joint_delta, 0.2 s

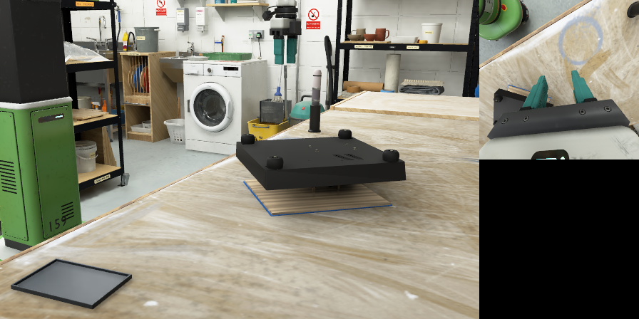R joints -115 88 103 92 -87 -77 37, 515 448 283, 0 0 -100, 25 97 1, 48. Torso joints 563. Base. Camera 1114 -971 375, -45 85 -26, 88 47 0

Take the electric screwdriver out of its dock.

B500541501
